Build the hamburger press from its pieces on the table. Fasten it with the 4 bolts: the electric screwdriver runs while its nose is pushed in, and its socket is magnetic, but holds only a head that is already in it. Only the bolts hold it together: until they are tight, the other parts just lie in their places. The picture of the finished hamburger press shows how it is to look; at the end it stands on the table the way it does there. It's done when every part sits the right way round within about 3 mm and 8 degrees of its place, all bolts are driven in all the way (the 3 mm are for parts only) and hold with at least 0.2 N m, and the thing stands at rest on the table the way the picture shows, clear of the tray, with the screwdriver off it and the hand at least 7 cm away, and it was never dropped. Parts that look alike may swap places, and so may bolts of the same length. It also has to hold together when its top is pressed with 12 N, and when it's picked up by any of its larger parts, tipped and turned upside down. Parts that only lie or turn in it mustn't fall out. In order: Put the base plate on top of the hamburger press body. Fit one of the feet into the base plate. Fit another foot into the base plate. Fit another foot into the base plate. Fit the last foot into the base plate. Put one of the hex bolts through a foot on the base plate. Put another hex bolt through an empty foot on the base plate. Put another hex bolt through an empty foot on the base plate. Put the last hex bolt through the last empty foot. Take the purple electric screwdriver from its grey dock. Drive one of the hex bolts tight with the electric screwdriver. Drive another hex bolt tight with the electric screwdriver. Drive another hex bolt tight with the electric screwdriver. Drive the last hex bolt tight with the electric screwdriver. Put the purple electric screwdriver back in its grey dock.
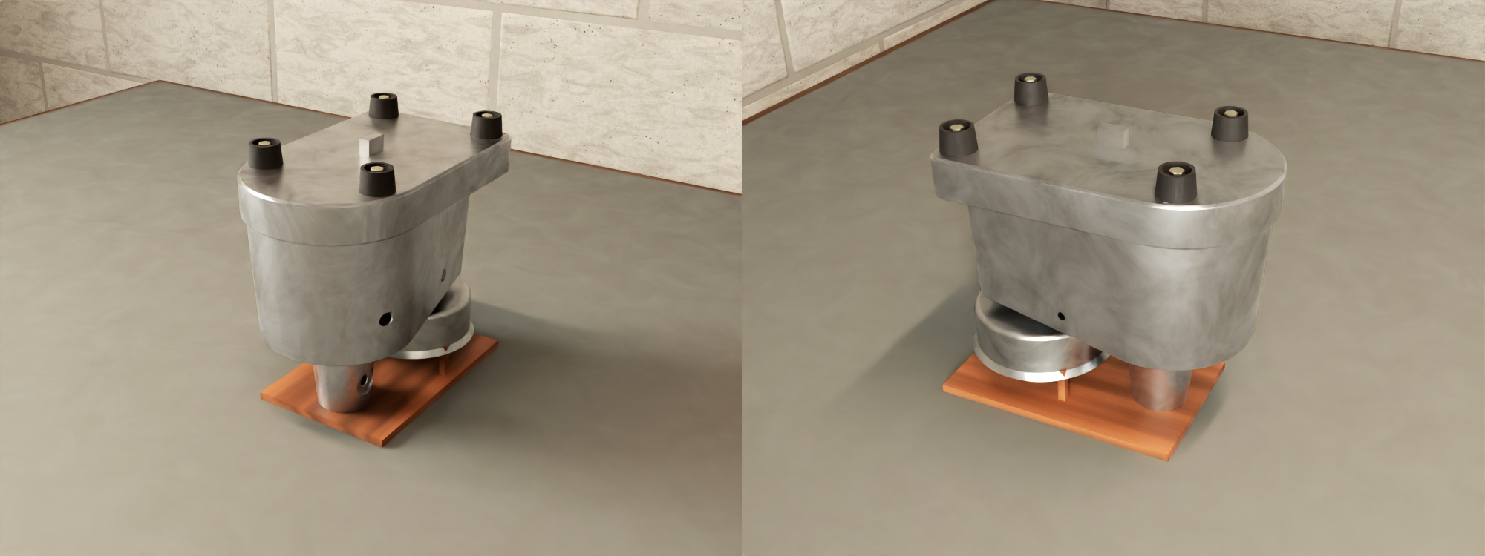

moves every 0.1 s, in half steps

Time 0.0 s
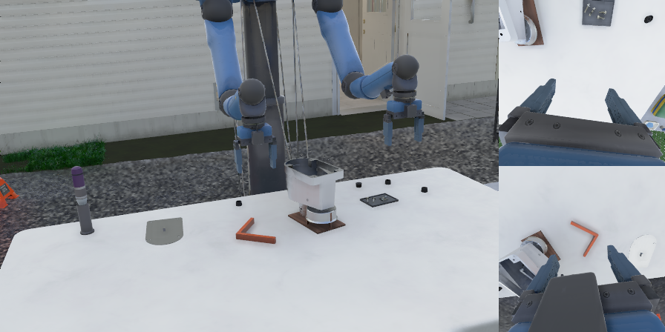C517 R498616612500600501403500474094e481578687 L614608636500600500597500525094e591573708

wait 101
R497500501500502500500
R489506503500514500500
R478512506500528500500
R464516509500544500500
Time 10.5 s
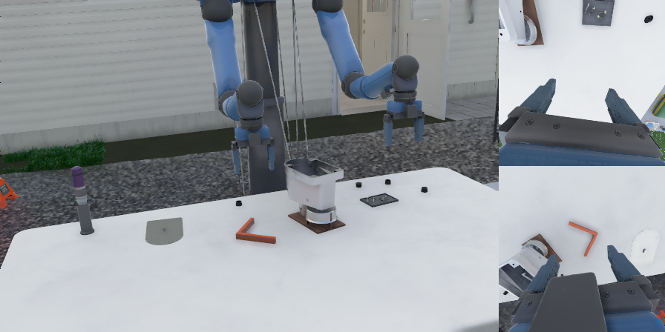C517 R496617613500600501401500485094e480579688 L614608636500600500597500525094e591573708

R454520512498556499500 L499498502
R450524515498560499500
R448526514500562500500
R448526514500562500500
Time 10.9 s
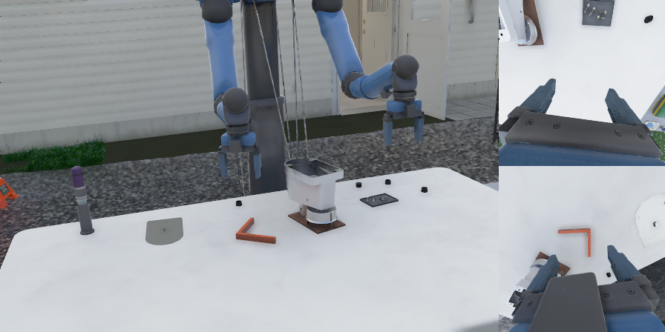C517 R485622615501600500405500530094e475582693 L614608636500600499597500525094e591573708

R448524514500562500500
R448524514500562500500
R448524514500562500500
R447526515500562500500
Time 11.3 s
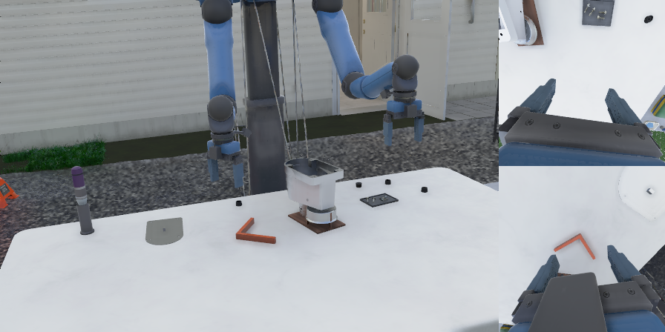C517 R473628618501600500430500571094e471584697 L614608636500600500597500525094e591573708

R448526514499560502500
R448526514499560502500
R447526515500562500500
R447524515500562500500
